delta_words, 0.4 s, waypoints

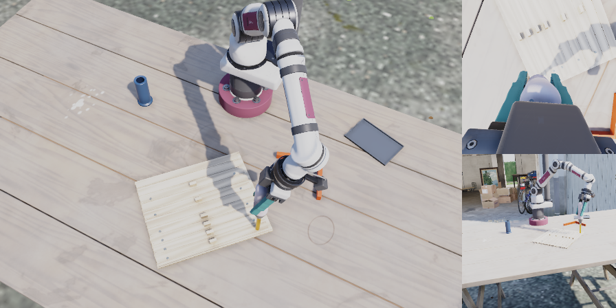R 62 935 488, -37 93 6, 16 0 99, 35. Camera 1091, 0 83 56, 100 0 0

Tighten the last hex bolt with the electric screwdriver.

R down 3 tipaway 0 close 9
